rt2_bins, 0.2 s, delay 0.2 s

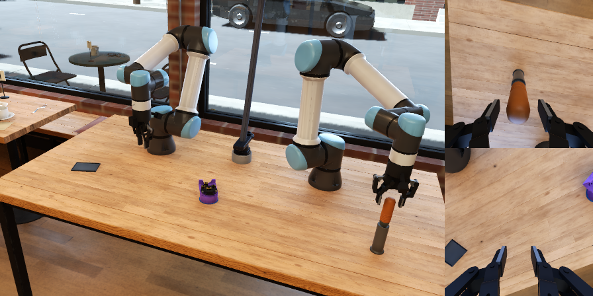R 388 -325 960, 0 0 -100, 44 90 0, 40. L 467 652 971, -2 -1 -100, 17 -99 1, 62. Camera 1699 484 1664, -85 -30 -43, -35 94 4

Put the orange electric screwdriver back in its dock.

0 128 128 128 128 128 128 136 128 128 143 128 128 128 70
